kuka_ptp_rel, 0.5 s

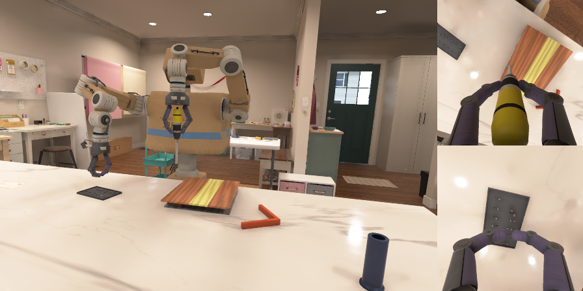R joints 112 20 -117 92 -71 16 -18, 430 -216 66, 0 -3 -100, -100 2 0, 6, tips 0 -12 130, 0 11 131. L joints 138 3 -105 85 -84 45 109, 375 92 270, 0 0 -100, -51 86 0, 25, tips 0 21 145, 0 -21 146. Torso joints 401. Base. Camera 1327 492 378, -96 -23 -16, -24 97 4

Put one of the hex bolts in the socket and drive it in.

R: PTP_REL {A1 -2.83, A2 0.26, A3 -0.56, A4 -4.62, A5 -0.76, A6 1.69, A7 48.02}
R: GRIP(6.0)
L: PTP_REL {A1 -0.13, A2 0.06, A3 0.05, A4 0.14, A5 0.08, A6 -0.14, A7 0.15}
L: GRIP(10.0)
